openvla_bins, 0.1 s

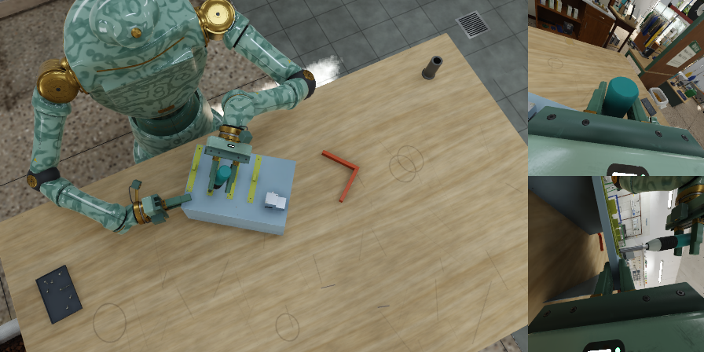R -227 68 1302, 96 -28 8, -1 -32 -95, 12. L -113 27 1122, -22 97 -1, -94 -22 -27, 33. Base. Camera 1384, 0 -32 -95

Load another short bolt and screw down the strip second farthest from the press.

128 128 128 128 128 128 1 126 128 128 127 130 127 0 128 128 128
